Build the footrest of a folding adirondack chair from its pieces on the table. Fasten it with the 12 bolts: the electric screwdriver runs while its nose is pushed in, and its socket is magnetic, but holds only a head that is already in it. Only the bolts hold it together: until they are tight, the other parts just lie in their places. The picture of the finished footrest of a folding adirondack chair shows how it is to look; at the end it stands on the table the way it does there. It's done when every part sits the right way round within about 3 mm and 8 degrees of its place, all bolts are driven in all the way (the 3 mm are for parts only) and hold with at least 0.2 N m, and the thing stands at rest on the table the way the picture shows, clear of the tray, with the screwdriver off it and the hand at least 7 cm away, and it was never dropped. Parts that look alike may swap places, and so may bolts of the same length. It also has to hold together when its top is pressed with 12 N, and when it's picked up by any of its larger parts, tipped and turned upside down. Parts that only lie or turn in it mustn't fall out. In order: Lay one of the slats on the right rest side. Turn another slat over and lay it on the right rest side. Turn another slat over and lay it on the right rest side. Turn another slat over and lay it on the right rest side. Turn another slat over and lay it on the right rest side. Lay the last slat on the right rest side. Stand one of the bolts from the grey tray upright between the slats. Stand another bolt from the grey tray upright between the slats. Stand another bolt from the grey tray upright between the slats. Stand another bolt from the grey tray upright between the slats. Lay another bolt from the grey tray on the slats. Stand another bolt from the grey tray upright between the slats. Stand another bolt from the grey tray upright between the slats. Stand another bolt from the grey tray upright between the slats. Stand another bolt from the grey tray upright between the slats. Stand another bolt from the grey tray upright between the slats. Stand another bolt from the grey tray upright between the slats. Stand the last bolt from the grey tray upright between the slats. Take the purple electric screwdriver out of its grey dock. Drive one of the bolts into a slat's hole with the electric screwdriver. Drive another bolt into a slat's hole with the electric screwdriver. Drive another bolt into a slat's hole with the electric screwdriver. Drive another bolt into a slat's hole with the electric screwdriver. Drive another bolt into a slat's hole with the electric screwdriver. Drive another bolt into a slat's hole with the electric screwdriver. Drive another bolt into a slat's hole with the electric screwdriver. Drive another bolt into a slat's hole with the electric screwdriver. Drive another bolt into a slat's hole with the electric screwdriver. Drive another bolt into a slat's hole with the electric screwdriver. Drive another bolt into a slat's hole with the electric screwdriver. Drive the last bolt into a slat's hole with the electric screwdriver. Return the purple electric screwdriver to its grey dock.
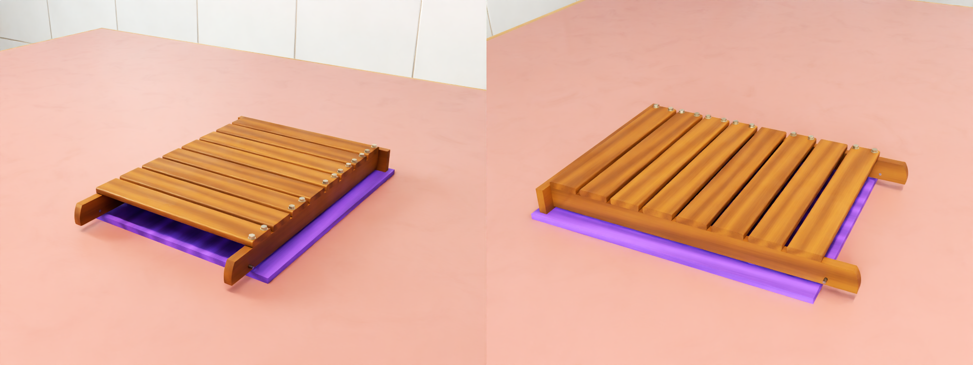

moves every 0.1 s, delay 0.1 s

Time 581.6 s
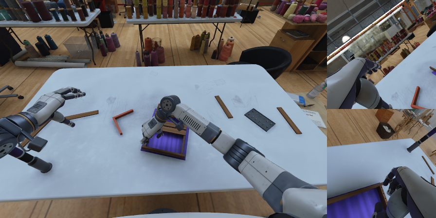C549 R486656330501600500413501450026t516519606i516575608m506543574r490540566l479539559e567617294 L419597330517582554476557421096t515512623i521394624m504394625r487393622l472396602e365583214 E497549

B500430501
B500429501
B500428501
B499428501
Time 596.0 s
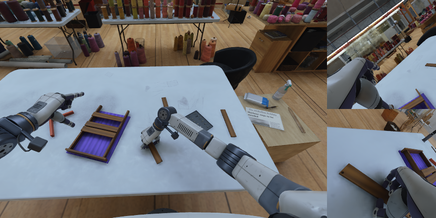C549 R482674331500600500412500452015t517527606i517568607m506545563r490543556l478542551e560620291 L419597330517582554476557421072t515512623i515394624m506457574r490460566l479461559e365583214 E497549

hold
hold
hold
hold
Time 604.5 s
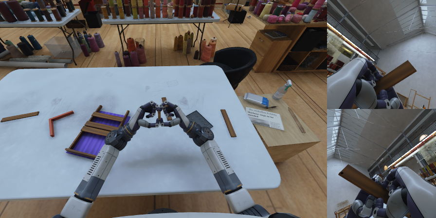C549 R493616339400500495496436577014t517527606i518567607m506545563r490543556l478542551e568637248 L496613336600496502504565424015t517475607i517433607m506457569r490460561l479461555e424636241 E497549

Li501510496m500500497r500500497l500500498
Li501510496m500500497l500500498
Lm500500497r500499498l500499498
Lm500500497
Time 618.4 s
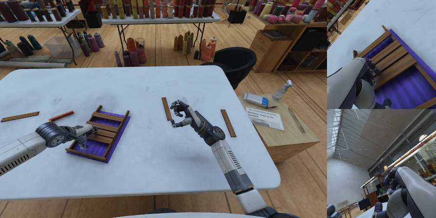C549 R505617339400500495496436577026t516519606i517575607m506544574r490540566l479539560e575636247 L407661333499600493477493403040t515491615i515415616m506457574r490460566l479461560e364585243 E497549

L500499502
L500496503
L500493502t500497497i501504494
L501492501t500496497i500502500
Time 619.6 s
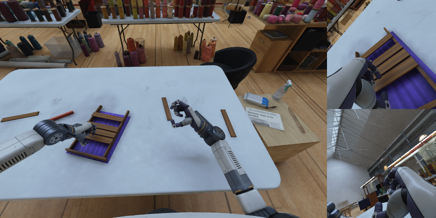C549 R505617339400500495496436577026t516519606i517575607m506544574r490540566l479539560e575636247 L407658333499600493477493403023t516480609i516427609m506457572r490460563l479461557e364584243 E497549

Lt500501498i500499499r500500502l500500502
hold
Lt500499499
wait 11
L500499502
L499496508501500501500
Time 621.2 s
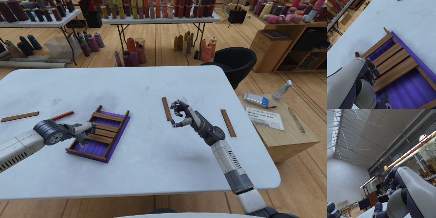C549 R505617339400500495496436577026t516519606i517575607m506544574r490540566l479539560e575636247 L407658333499600493477493403027t516482606i516424607m506457574r490460566l479461560e364584243 E497549

L498493516502501502500e506512504
L497489523504502502500e510521504
L495487527504502502500e513526505
L491484529505501502500e515529506
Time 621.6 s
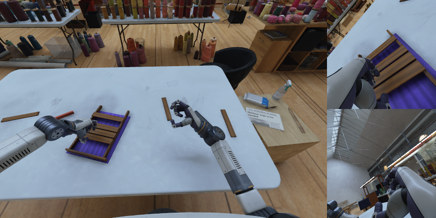C549 R505617339400500495496436577026t516519606i517575607m506544574r490540566l479539560e575636247 L406656339497600496476495403027t516482606i516424607m506457574r490460566l479461560e366588245 E497549

L486484527e519532506
L482487522503499500500e521533504
L480492516e522532502
L479497509501499498500e522530501
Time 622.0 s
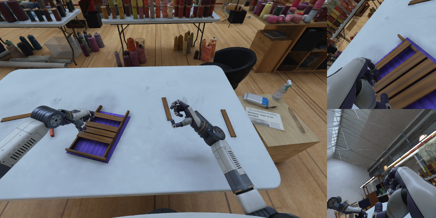C549 R505617339400500495496436577026t516519606i517575607m506544574r490540566l479539560e575636247 L401650349496600501475499403027t516482606i516424607m506457574r490460566l479461560e373600247 E497549

L480500503499499498500e521526500
L483503499499499498500e518521499
L487504497499499498500e513515499
L492503497
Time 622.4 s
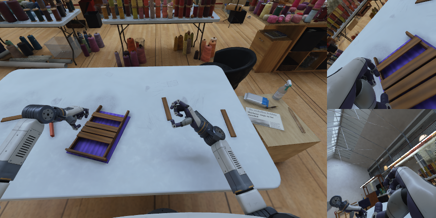C549 R505617339400500495496436577026t516519606i517575607m506544574r490540566l479539560e575636247 L394649352499600501476500403027t516482606i516424607m506457574r490460566l479461560e381610247 E497549

L497501499
hold
hold
hold
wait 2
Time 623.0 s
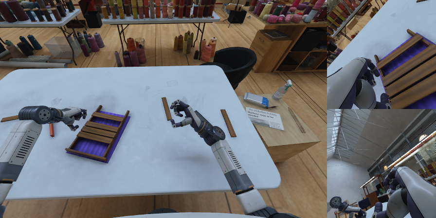C549 R505616339400500495496436577026t516519606i517575607m506544574r490540566l479539560e575636247 L392650351500600500477500403027t516482606i516424607m506457574r490460566l479461560e382612247 E497549

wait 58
R501500500500500499500 L501500498
R506501502501501496500 L505498493
R512503505503502491500 L511495486
R519506508505504486500 L519492476500501500500
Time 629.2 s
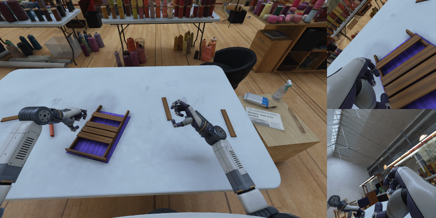C549 R507617340400503495494435576026t516519606i517575607m506544574r490540566l479539560e577636247 L393649349500600500477500403027t516482606i516424607m506457574r490460566l479461560e382612246 E497549

R524508509506505481500 L526490468500502500500e498502473
R528509511506505479500 L530490462499502500500
R529509512506506477500 L531490460499502499500
R530510512507506477500 L530490459499503499500
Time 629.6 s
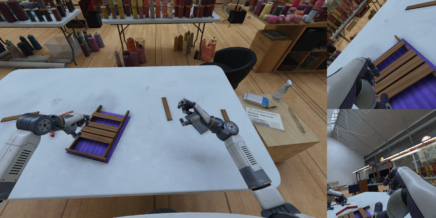C549 R517622345405532504480433571026t516519606i517575607m506544574r490540566l479539560e591630250 L405645335500600500475500403027t516482606i516424607m506457574r490460566l479461560e381613233 E497549

R529510511507506477500 L528489461
R529511511507506477500e534478505 L526489464500502500500
R529511511507506477500 L523490468
R529510511506506478500 L519493474499502500500
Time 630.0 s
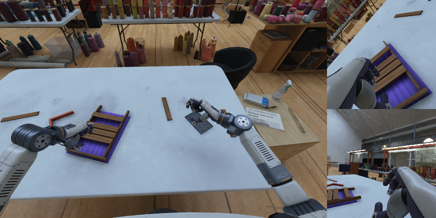C549 R528626349418556514467434567026t516519606i517575607m506544574r490540566l479539560e601624251 L414641322500600500472500404027t516482606i516424607m506457574r490460566l479461560e381612224 E497549

R528510510505507479500 L514495480
R526510510504508481500 L509497486
R524510510503510482500 L506498491
R523510510502511484500 L504499495
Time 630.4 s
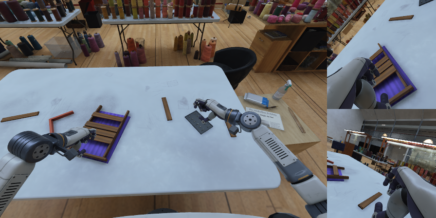C549 R541632354441576527455442568026t516519606i517575607m506544574r490540566l479539560e614613252 L420639314500600499471499404027t516482606i516424607m506457574r490460566l479461560e381611217 E497549

R522510509501512486500 L502500498
R521510509500513488500 L501500499
R521509509499514490500
R520508509498516492500
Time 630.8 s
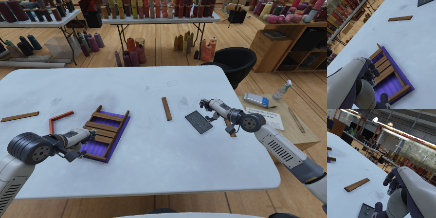C549 R549636358459584535457448574026t516519606i517575607m506544574r490540566l479539560e619609252 L420639313500600499471499404027t516482606i516424607m506457574r490460566l479461560e381611217 E497549

R519508508496517494500
R518508508495519495500
R518508508495521497500
R517509508494522499500
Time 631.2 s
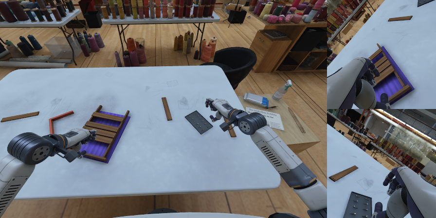C549 R557639361474589538473455585026t516519606i517575607m506544574r490540566l479539560e612616248 L420639313500600499471499404027t516482606i516424607m506457574r490460566l479461560e381611217 E497549

R517508507494523501500
R516507507493524502500
R515507507493524502500
R515507508494524502500
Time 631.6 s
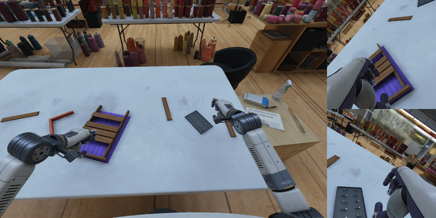C549 R564642364484591537502463593026t516519606i517575607m506544574r490540566l479539560e597627247 L420639313500600499471499404027t516482606i516424607m506457574r490460566l479461560e381611217 E497549

R515508508494523502500
R515508508494524502500
R514507507493524502500
R514506508493524503500
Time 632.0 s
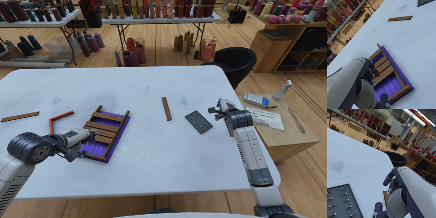C549 R572645367493594533536472589026t516519606i517575607m506544574r490540566l479539560e579634252 L420639313500600499471499404027t516482606i516424607m506457574r490460566l479461560e381611217 E497549

R514506508493524503500e475502522
R515507508493523502500e488497523
R516507508494523502500e496494525
R516507509494523502500e500491526
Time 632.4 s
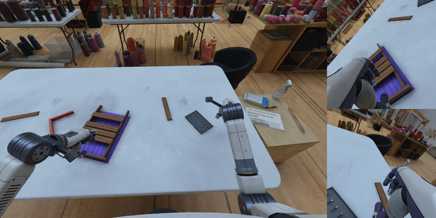C549 R577647369498596526561480577026t516519606i517575607m506544574r490540566l479539560e573634258 L420639313500600499471499404027t516482606i516424607m506457574r490460566l479461560e381611217 E497549

R516508508494524503500e496491527 Le503503499
R515507508493524503500e496490529
R515507508493524503500e498488530
R516505509493523502500
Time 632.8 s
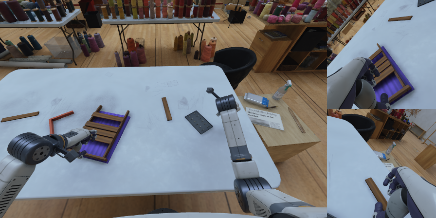C549 R584651373501599517585490551026t516519606i517575607m506544574r490540566l479539560e572630272 L420639313500600499471499404027t516482606i516424607m506457574r490460566l479461560e382612217 E497549

R517506508494523502500e494485531
R516507507494523503500e499483531
R517507507494523503500
R517506507494522502500
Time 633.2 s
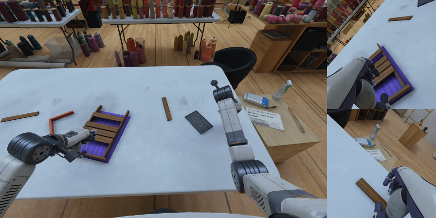C549 R590653375501600509596496526026t516519606i517575607m506544574r490540566l479539560e571625281 L420639313500600499471499404027t516482606i516424607m506457574r490460566l479461560e382612217 E497549

R514505506494520502500
R510504504495516502500
R508502503497512501500
R505502502498507501500
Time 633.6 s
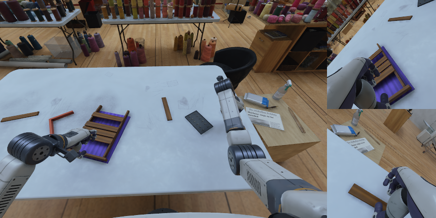C549 R595655377500600502600500501026t516519606i517575607m506544574r490540566l479539560e568618292 L420639313500600499471499404027t516482606i516424607m506457574r490460566l479461560e382612217 E497549

R504501502499505500500 L500500500
R502501502499503500500
hold
hold
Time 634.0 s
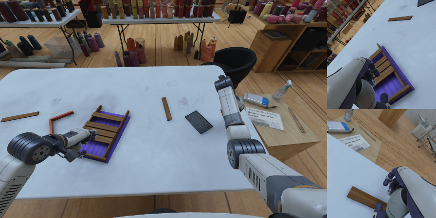C549 R596656378500600500600500494026t516519606i517575607m506544574r490540566l479539560e567615295 L420639313500600499471499404027t516482606i516424607m506457574r490460566l479461560e382612217 E497549

hold
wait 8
B500503502
B500513509
B500528520
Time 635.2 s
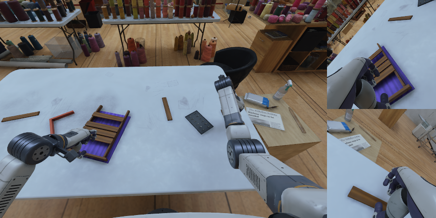C549 R596656378499600500600501494026t516519606i517575607m506544574r490540566l479539560e566614295 L420639313500600499471499404027t516482606i516424607m506457574r490460566l479461560e380612217 E497549

B501542530
B502552537
B503559542
B505561543
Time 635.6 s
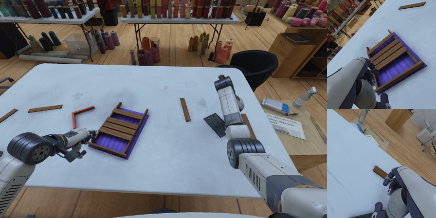C550 R596656378499600500600501495026t516519606i517575607m506544574r490540566l479539560e572614294 L420639313500600499471499404027t516482606i516424607m506457574r490460566l479461560e385612218 E497549

B508559542
B509553539
B508545533
B507532524
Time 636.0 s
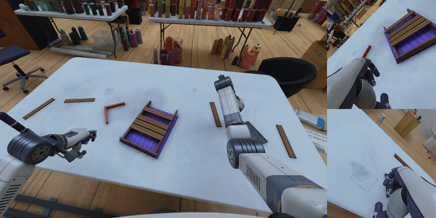C550 R597656377500600500600500494026t516519606i517575607m506544574r490540566l479539560e568614295 L421640313501600499471499404027t516482606i516424607m506457574r490460566l479461560e383611216 E497549

B504518513
hold
hold
hold
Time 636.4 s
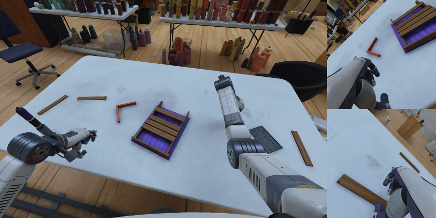C549 R597656378500600500600500494026t516519606i517575607m506544574r490540566l479539560e568614296 L420639313501600499471499404027t516482606i516424607m506457574r490460566l479461560e382612217 E497549

hold
hold
hold
hold
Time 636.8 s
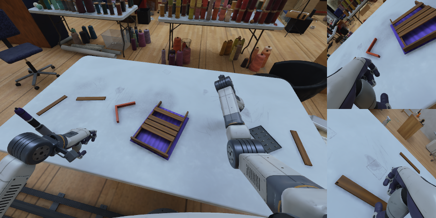C549 R597656378500600500600500495026t516519606i517575607m506544574r490540566l479539560e568614295 L420639313500600499471499404027t516482606i516424607m506457574r490460566l479461560e382612217 E497549

hold
hold
hold
hold
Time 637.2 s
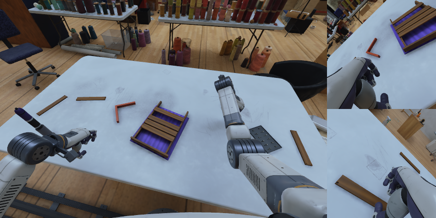C549 R596656378500600500600500495026t516519606i517575607m506544574r490540566l479539560e567614295 L420639313500600499471499404027t516482606i516424607m506457574r490460566l479461560e382612217 E497549

hold
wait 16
R500505500
R501512500
R502521500
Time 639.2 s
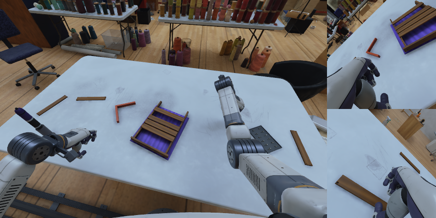C549 R597657378500600500600500494026t516519606i517575607m506544574r490540566l479539560e567615295 L420639313500600499471499404027t516482606i516424607m506457574r490460566l479461560e382612217 E497549

R503529501
R502531501
R501527500
R501519500
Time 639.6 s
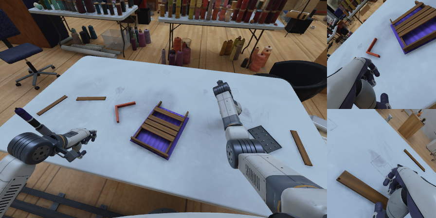C549 R597666378500600500600500494026t516519606i517575607m506544574r490540566l479539560e567614296 L420639313500600499471499404027t516482606i516424607m506457574r490460566l479461560e382612217 E497549

R501514500
R501508500
R500505500
hold
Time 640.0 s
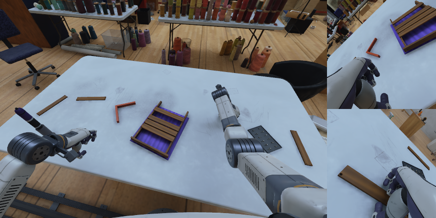C549 R598673378500600500600500494026t516519606i517575607m506544574r490540566l479539560e566614296 L420639313500600499471499404027t516482606i516424607m506457574r490460566l479461560e382612217 E497549

hold
hold
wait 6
R500501500
hold
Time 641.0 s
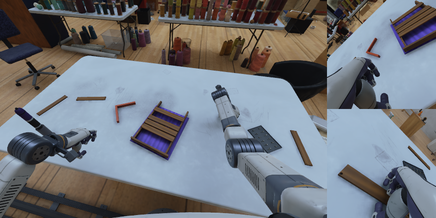C549 R598673378500600500600500494026t516519606i517575607m506544574r490540566l479539560e566614296 L420639313500600499471499404027t516482606i516424607m506457574r490460566l479461560e382612217 E497549

R500502500
hold
R500502500
Rt500505500i500495501
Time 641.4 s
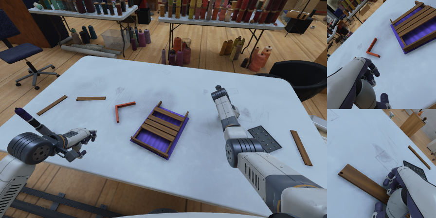C549 R598674378500600500600500494026t516519606i517575607m506544574r490540566l479539560e566614296 L420639313500600499471499404027t516482606i516424607m506457574r490460566l479461560e382612217 E497549

Rt500502500i500498500l500500499
Rt500505499i500495499m500500498r500500497l500500498
R500502500t501508497i501492497m500500497l501500497
Rt501509498m500500497r500500497
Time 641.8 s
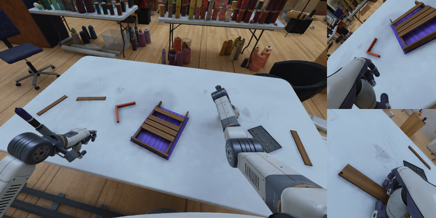C549 R598674378500600500600500494020t516523606i517571607m506544573r490540565l479539558e566614296 L420639313500600499471499404027t516482606i516424607m506457574r490460566l479461560e382612217 E497549

Rt501508498i501493498m500500497r500500497l501501497
R500500500t500503500i500498500m500500497r500500497
R500501500t500502500m500500497r500500497l500500498
R500502500t500500499i500500501m500500497r500500497l500500498
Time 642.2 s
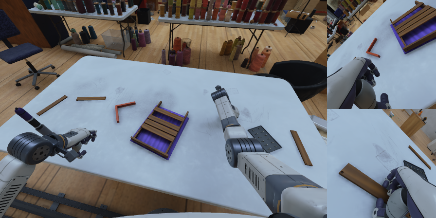C549 R598674378500600500600500494015t517526606i517568606m506544569r490540561l479540555e566614296 L420639313500600499471499404027t516482606i516424607m506457574r490460566l479461560e382612217 E497549

Rt500499500m500500497r500501498
Ri500501501m500500499l500501499
Rt500498501m500500501r499501501l500500501
Rt500500501m500500503r499500502l500500502
Rt500503500i500498500
Rt501507498i501494498m500500499r500501500l500500499
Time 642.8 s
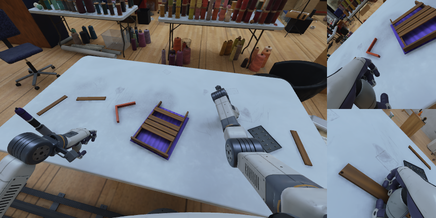C549 R598674378500600500600500494015t517526606i517568607m506544569r490541561l479540555e566614297 L420639313500600499471499404027t516482606i516424607m506457574r490460566l479461560e382612217 E497549

Rt501507498i501493498m500500497r500501498
Rt501509498i501491498r500501497l500501498
Rm500500497l500501498
Rt501509497m500501498r500501498
Rm500501498r500501498l500501498
